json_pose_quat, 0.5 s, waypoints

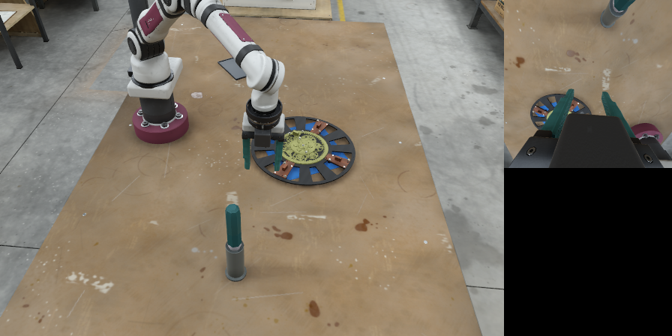R 344 -337 944, -1 11 -99, -100 -2 1, 54. Camera 385 -996 1563, -7 72 -69, 100 10 0
{"arm": {"position": [0.344, -0.337, 0.944], "rotation": [0.036, -0.713, 0.699, 0.043], "gripper": 0.054}}

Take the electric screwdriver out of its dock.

{"arm": {"position": [0.307, -0.448, 0.993], "rotation": [-0.097, -0.708, 0.693, -0.093], "gripper": 0.065}}
